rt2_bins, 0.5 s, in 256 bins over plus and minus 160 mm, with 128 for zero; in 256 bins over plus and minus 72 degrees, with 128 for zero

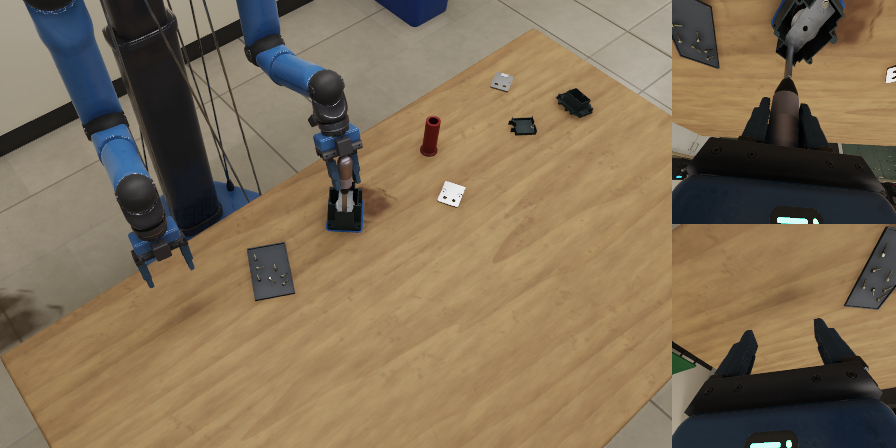R 443 -291 158, 20 -4 -98, 17 98 0, 80. L 513 143 192, 45 -12 -89, 26 97 0, 39. Base. Camera 1246 -477 1359, -45 37 -81, 63 77 -1

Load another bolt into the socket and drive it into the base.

0 128 128 128 128 128 128 37 128 127 127 128 128 128 252 128 128 128
